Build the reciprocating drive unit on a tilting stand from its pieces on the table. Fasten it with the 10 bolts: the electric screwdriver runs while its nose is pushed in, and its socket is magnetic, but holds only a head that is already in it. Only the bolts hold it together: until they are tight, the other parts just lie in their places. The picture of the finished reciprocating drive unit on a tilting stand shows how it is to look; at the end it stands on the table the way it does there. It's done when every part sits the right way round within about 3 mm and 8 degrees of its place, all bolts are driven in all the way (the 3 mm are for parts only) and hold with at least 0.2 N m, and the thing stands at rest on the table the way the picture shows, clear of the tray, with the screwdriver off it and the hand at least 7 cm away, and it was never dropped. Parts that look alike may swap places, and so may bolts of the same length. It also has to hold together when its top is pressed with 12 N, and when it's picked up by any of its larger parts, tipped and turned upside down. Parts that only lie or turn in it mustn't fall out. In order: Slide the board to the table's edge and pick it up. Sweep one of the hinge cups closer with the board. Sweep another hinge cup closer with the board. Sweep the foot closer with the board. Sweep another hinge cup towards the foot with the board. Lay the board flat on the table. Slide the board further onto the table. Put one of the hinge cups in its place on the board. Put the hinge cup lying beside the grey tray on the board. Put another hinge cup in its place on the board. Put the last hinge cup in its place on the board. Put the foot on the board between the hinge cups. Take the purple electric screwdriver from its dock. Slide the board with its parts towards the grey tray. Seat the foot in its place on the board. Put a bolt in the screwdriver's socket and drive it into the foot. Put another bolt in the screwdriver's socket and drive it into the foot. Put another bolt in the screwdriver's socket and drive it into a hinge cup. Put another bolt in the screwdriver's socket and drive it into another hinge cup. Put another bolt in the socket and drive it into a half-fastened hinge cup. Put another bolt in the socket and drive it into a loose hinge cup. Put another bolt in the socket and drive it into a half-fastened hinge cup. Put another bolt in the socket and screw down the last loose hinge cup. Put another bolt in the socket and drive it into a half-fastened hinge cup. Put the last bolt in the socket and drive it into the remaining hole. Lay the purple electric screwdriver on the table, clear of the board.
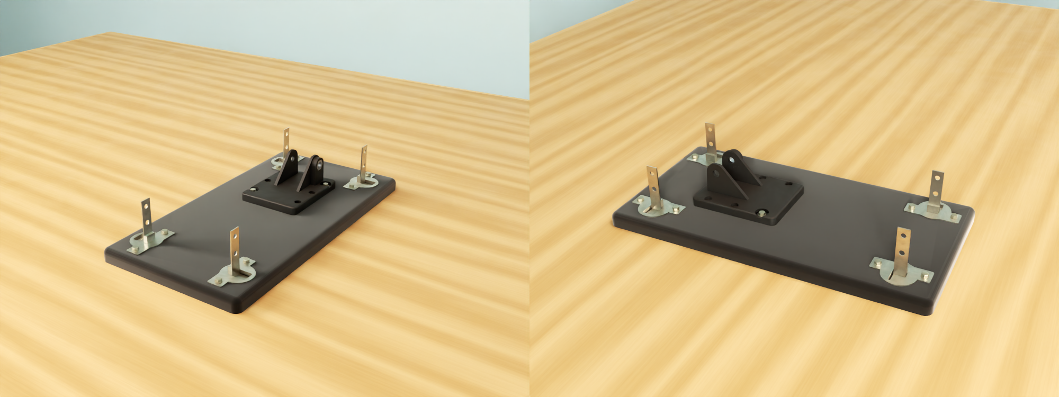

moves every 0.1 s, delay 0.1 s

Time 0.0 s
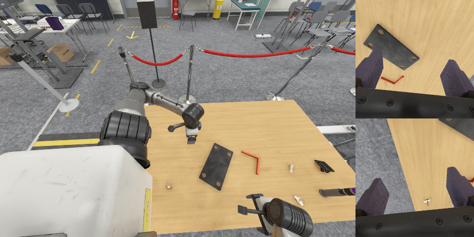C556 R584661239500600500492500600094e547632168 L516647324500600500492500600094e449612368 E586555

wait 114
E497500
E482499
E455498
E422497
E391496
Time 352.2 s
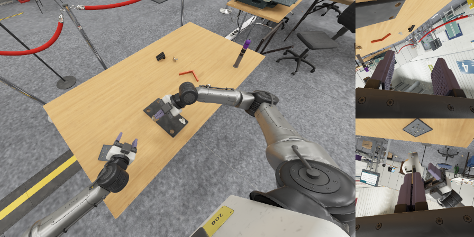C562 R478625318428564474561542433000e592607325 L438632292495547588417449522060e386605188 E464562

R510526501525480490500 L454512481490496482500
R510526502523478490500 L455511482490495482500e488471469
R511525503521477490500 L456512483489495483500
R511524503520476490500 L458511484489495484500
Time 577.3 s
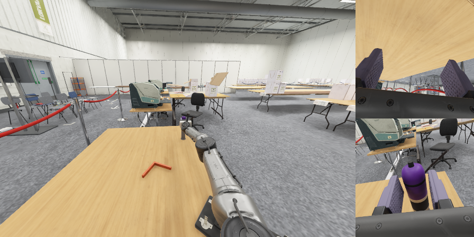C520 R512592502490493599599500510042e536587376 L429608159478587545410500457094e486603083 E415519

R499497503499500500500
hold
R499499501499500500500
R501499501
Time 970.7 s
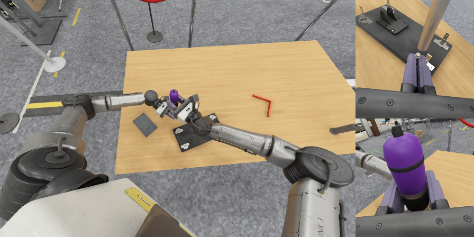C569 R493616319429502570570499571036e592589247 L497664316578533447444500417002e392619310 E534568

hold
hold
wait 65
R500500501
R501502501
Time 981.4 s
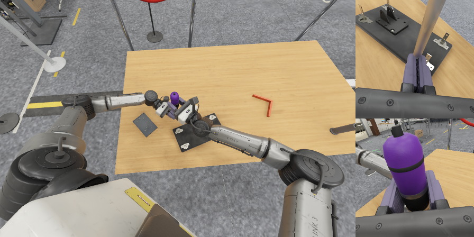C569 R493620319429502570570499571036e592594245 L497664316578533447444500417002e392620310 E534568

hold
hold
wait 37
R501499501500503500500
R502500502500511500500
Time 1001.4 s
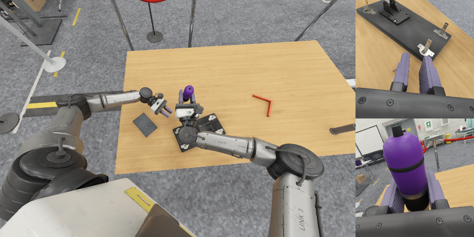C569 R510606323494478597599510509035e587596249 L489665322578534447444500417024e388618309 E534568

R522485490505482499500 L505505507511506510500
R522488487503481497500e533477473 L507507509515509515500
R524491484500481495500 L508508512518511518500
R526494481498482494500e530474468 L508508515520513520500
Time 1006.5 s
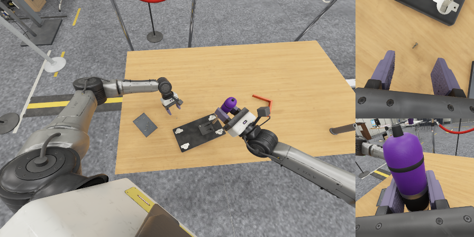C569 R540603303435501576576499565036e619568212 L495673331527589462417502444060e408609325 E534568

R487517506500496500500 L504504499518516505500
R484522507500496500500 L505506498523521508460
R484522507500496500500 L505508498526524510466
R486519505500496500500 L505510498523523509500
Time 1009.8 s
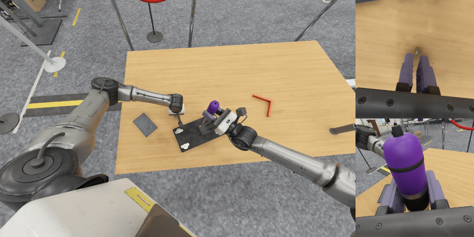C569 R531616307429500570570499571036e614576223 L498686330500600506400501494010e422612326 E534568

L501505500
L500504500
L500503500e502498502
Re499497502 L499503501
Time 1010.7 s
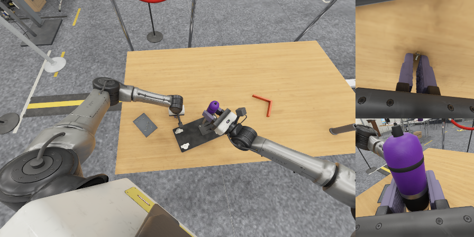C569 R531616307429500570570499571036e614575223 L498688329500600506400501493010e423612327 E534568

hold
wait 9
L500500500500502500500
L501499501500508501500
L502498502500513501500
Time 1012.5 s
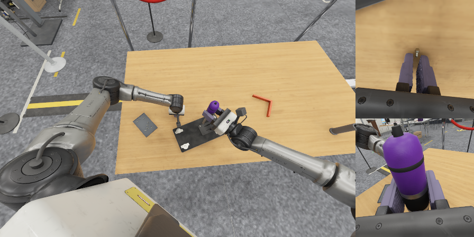C569 R531616307429500570570499571036e614575223 L499687330500600506400500507010e423611327 E534568

L500501500
L500502500
L500502500
L500502500
L500502500
L500500500
hold
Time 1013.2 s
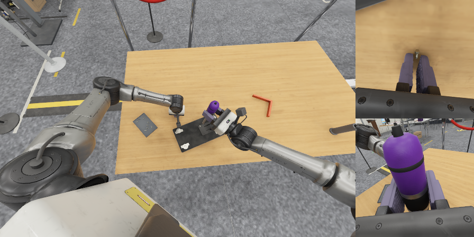C569 R531616307429500570570499571036e614575223 L499688330500600506400500507010e423611327 E534568

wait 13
L500500501500500500490
hold
hold
hold
hold
hold
hold
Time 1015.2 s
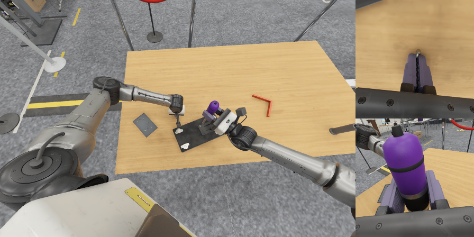C569 R531616307429500570570499571036e614575223 L499688330500600506400500506001e423611327 E534568

hold
hold
hold
hold
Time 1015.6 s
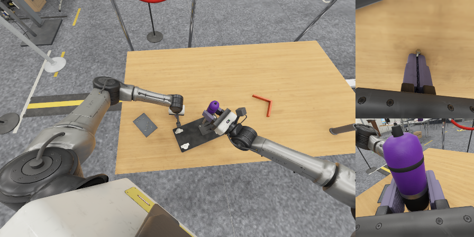C569 R531616307429500570570499571036e614575223 L499688330500600506400500506001e423611327 E534568

hold
hold
hold
L500500500
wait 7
L500499500
L500498500
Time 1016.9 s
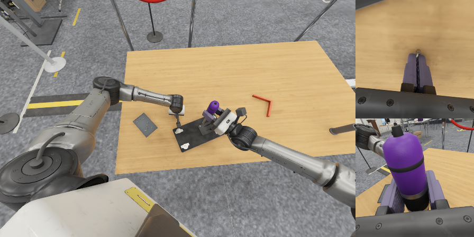C569 R531616307429500570570499571036e614575223 L499688330500600506400500506002e423611327 E534568

L500495500
L500488501
L500481501499499499500
L501478500496496496500
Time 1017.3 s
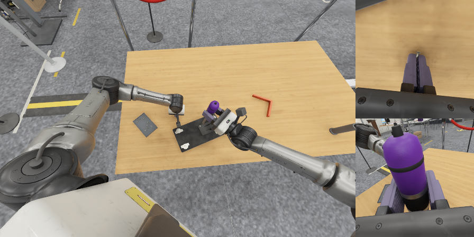C569 R531616307429500570570499571036e614575223 L499684330500600506400500506002e422609328 E534568

R499499501 L503479498492492491500
R497499502 L504484496486486485500
R493499505 L504488495481481481500
R485499510 L504491494477479479500
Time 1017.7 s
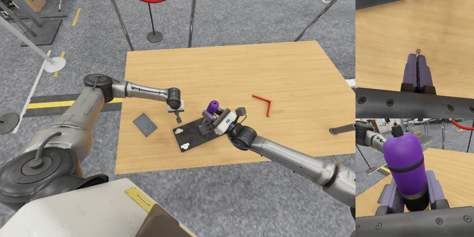C569 R531616307429500570570499571036e613575224 L500677329513599494401513493002e416608327 E534568

R476499515 L505493494474478479500
R468500520e481510526 L506493494471479480500e478508488
R464500523 L506492494469480481500
R466499521 L505491495467482482500
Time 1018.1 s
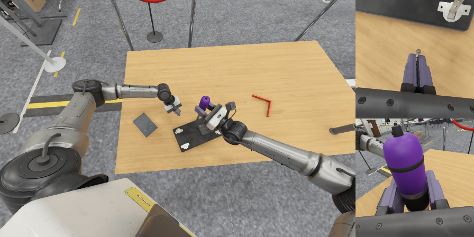C569 R519616315428500570570499572036e606580235 L502672326551579466419530450002e403612321 E534568

R472500516e480505523 L504491495466484484500
R481500511 L505491494465487485500
R489500506 L506491493468490487500
R496499503 L509491492475493490500
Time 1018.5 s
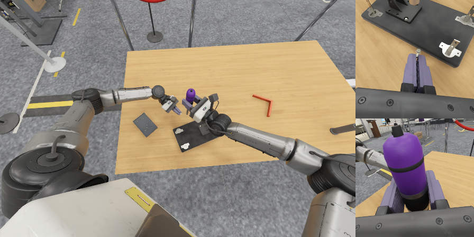C569 R508616321429500570570499571036e599582242 L504668324575542449439513422002e401621314 E534568

L512493491482496493500
L515495490490498496500
L514496491
L510496494
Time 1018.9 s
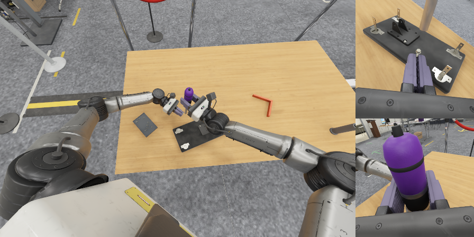C569 R508616321429500570570499571036e599582242 L509665320581523446444500417002e404626311 E534568

L506498497
L503499498
hold
hold
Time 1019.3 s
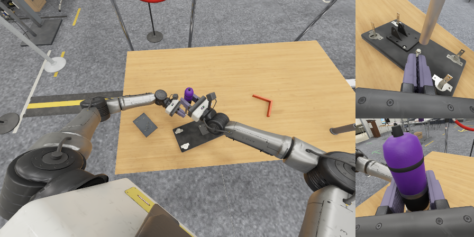C569 R508616321429500570570499571036e599582242 L511664319581523446444500417002e405626311 E534568

hold
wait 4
Re499496502
Re496487506
R499499500e493478510
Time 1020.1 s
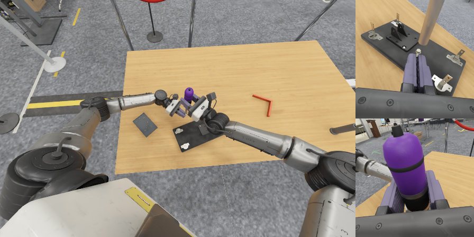C569 R508616321429500570570499571036e599581243 L511664319581523446444500417002e405626312 E534568

Re491474512
Re493480509
hold
hold
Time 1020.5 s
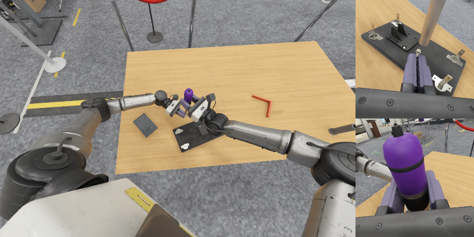C569 R508617321429500570570499571036e596573247 L511666319581523446444500417002e405627311 E534568

hold
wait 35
R501500501
R501502501
R501504500
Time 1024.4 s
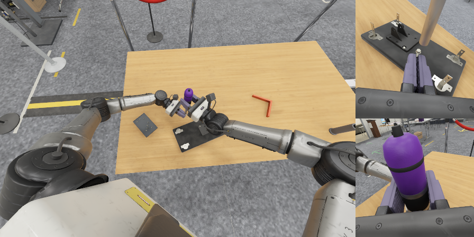C569 R508617321429500570570499571036e596573247 L511665319581523446444500417002e405627311 E534568

R501505500
R501505501
R501504501 L500499501
R501503501
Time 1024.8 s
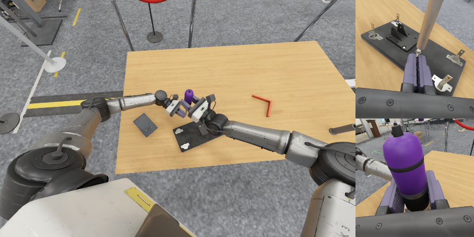C569 R508619322429500570570499571036e595575247 L511665319581523446444500417002e405627311 E534568

R501503501
R501502500
R501501500
R501501500
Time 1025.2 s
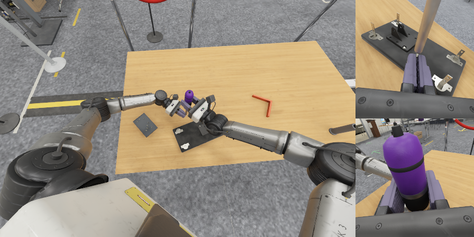C569 R508620322429500570570499571036e595576247 L511665319581524446444500417002e405627311 E534568

R500502500
R500503500
R500499500 L500499500
hold
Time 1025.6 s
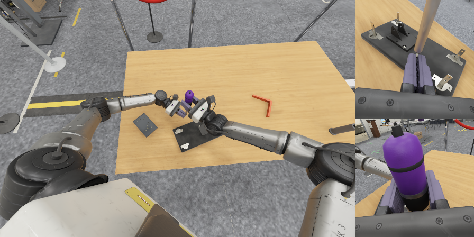C569 R509621322429500570570499571036e596576247 L511665319580524446444500417002e405627311 E534568

hold
hold
hold
hold
hold
hold
hold
hold
hold
hold
hold
hold
hold
hold
hold
hold
hold
hold
hold
R500500500
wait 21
R499500500
hold
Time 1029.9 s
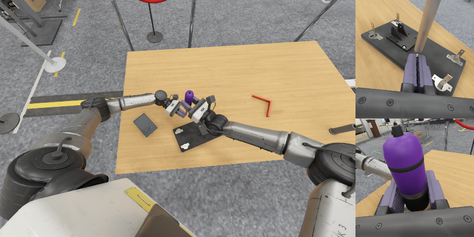C569 R508621322429500570570499571036e596576247 L511665319581524446444500417002e405627311 E534568

hold
hold
hold
hold
hold
hold
hold
hold
hold
hold
hold
hold
hold
hold
hold
R500500500
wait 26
R500500500500501500500
R500500501500507500500
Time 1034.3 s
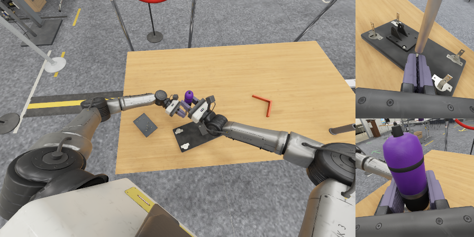C569 R508621321429500570570499571036e595576247 L511665319581524446444500417002e405627311 E534568

R501500502500515500500
R503500503500519501500
R503501502500519501500
R502500502500519500500
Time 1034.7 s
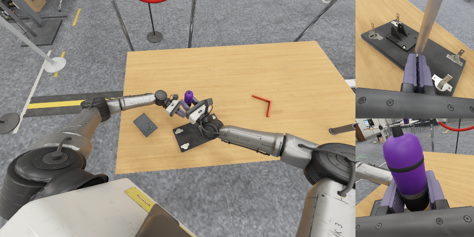C569 R509621322446500584584499554036e594578248 L511665319581524446444500417002e405627311 E534568

R503500502500519500500
R503499503500519500500
R503500502500519500500
R503499501501520500500
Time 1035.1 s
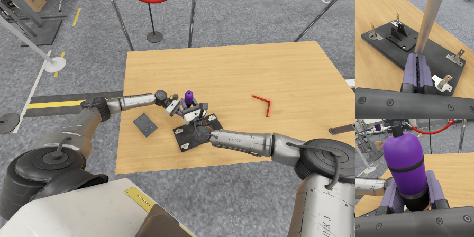C569 R510621323468501595595499532036e590580251 L511665319581523446444500417002e405627311 E534568

R503500500501519500500
R503500501500519500500
R503500502500519500500
R503500501500519500500
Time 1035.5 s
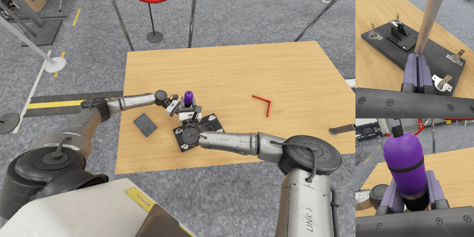C569 R512621323497501600600499503036e584586254 L511665319581524446444500417001e405627311 E534568

R503500500501519500500
R504500499501519500500
R503500499501518500500
R502500501500507500500
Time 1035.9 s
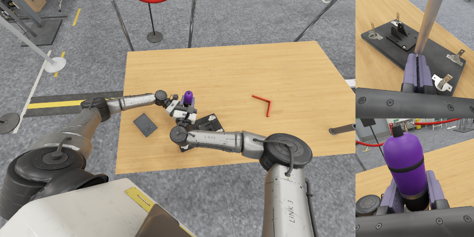C569 R513621323529500596596499471036e574595258 L511665319581524446444500417001e405627311 E534568

R499500501500494500500
R500500501500490500500
R500500501500491500500
R499500501500494500500
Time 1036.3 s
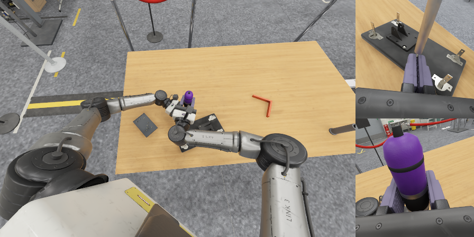C569 R513621323525501597597499475036e576594257 L511665319581524446444500417001e405627311 E534568

hold
hold
hold
hold
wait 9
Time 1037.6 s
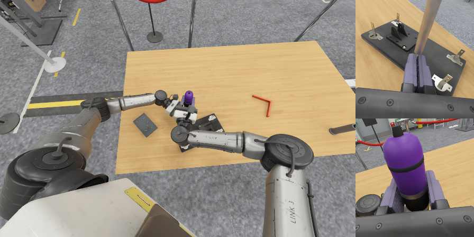C569 R513622324520501598598500480036e578593256 L511665319581523446444500417001e405627311 E534568

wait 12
R499499499501500499500
hold
hold
hold
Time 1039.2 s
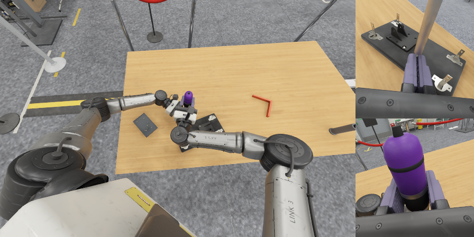C569 R513622323520500598598499480036e577593256 L511665319581523446444500417001e405627311 E534568

hold
hold
hold
hold
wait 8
